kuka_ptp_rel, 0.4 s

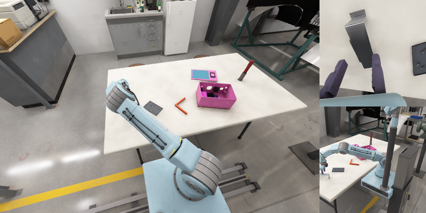R joints -41 70 -36 68 25 64 132, 654 259 847, 1 0 -100, 49 -87 1, 49. Torso joints 581. Base. Camera 13 166 1563, 61 -16 -78, -25 -97 0

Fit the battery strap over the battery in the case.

PTP_REL {A1 0.09, A2 0.86, A3 0.18, A4 -0.49, A5 0.45, A6 -0.47, A7 0.22}
